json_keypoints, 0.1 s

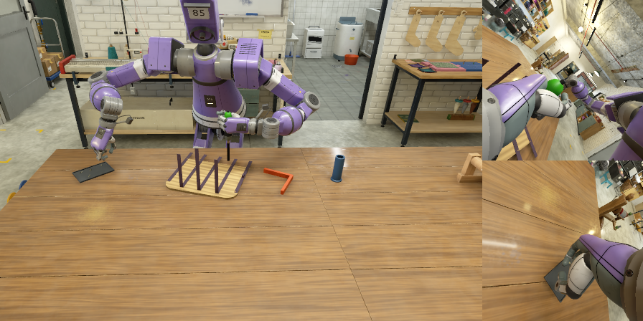R 387 -350 852, -38 -11 -92, 89 -33 -32, 5, tips 18 32 106, 18 62 108, 6 43 74, -10 40 66. L 242 90 1012, -56 -83 2, -83 56 -5, 0, tips 35 -65 102, 20 -39 67, 5 -38 66, -10 -35 60. Base. Camera 1486 408 1547, -85 -15 -50, -18 98 2
{"right": {"points": [432.5, -336.1, 962.1, 375.7, -345.6, 856.0, 398.2, -354.1, 847.8], "thumb": [17.5, 32.2, 106.2], "index": [18.3, 62.0, 108.2], "middle": [5.8, 43.3, 73.8], "ring": [-9.8, 40.2, 66.0]}, "left": {"points": [309.1, 189.5, 1010.1, 233.3, 95.9, 1011.7, 249.8, 84.7, 1012.8], "thumb": [34.9, -64.5, 102.5], "index": [20.1, -38.6, 66.7], "middle": [5.2, -37.6, 66.3], "ring": [-9.6, -35.0, 60.3]}, "base": [0.0, 0.0, 0.000]}

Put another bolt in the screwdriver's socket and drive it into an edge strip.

{"right": {"points": [430.7, -357.4, 955.6, 378.5, -364.8, 847.0, 400.1, -376.7, 840.5], "thumb": [17.5, 32.2, 106.6], "index": [18.3, 61.9, 108.1], "middle": [5.7, 43.3, 74.0], "ring": [-9.8, 40.6, 65.6]}, "left": {"points": [309.0, 189.3, 1011.1, 233.1, 95.9, 1012.2, 249.6, 84.6, 1013.2], "thumb": [34.3, -65.7, 101.7], "index": [20.2, -46.6, 57.6], "middle": [5.6, -44.7, 59.5], "ring": [-10.1, -44.0, 53.4]}, "base": [-0.1, 0.2, 0.000]}
